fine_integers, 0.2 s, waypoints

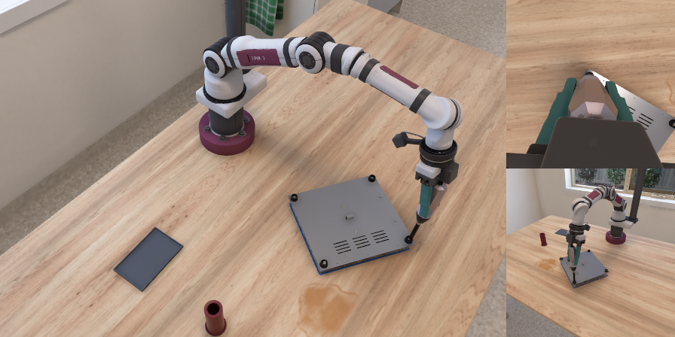R 609 -15 186, 25 -4 -97, -17 -98 0, 33. Camera 638 -694 986, -39 50 -77, 78 62 1
60895,-1465,18622,30829,-2713,3945,3289

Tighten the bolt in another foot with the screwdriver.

60804,-1668,18623,30850,-2709,3898,11
